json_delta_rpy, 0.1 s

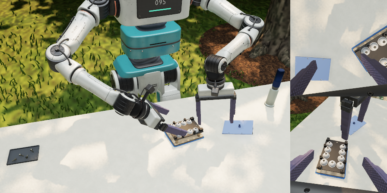R 481 -70 108, -7 79 -61, 100 9 0, 128. L 513 102 90, 10 11 -99, -42 -90 -14, 116. Base. Camera 1190 -456 831, -75 28 -60, 35 94 0

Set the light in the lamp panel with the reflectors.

{"left": {"position": {"x": 3.3, "y": 19.7, "z": 2.3}, "rotation": {"roll": -0.7, "pitch": -2.2, "yaw": 10.3}}}
